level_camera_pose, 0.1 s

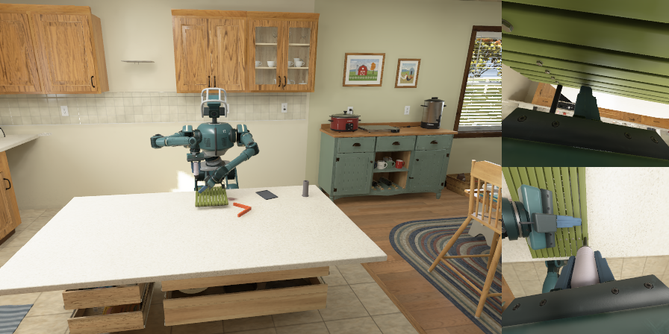R -370 628 2017, 0 100 -1, -95 0 -32, 33. L -338 757 1965, -74 67 -1, 1 0 -100, 0. Base. Camera 1568, 0 29 96, 100 0 0
R407657754500600499405500468033 L415689741426567499501500400000 B500500500

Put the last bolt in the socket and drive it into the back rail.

R407658754500600500405499468001
